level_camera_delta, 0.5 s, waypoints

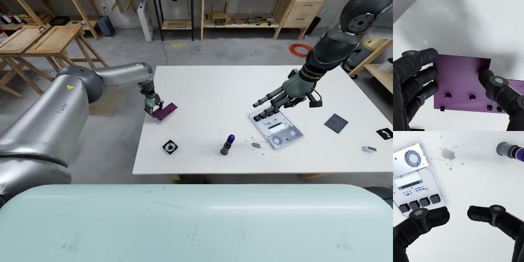R 336 404 336, 0 100 0, -98 0 -18, 18, tips 0 -19 129, 23 99 132, 0 17 130, -23 103 129. L -263 689 547, -4 100 3, 67 0 74, 47, tips 0 33 145, 23 -32 147, 0 -32 147, -23 -32 147. Base. Head 0 60. Camera 762, 0 87 50, 100 0 0

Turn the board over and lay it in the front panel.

R502501500500500500500t500500500i500503497m500501500r500500500 L501499500500500500485t500486497i500508499m500508499r500508499 B501446500
